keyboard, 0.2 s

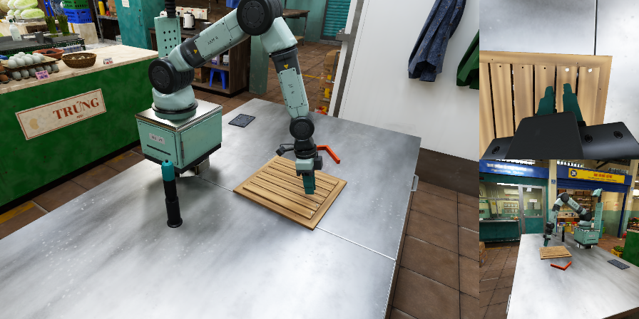R 246 573 743, 23 96 -13, -40 -2 -91, 16. Camera 649, 1 53 85, 100 -2 0

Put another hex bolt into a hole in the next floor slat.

> a14 r7 w39 i2 j4 z3
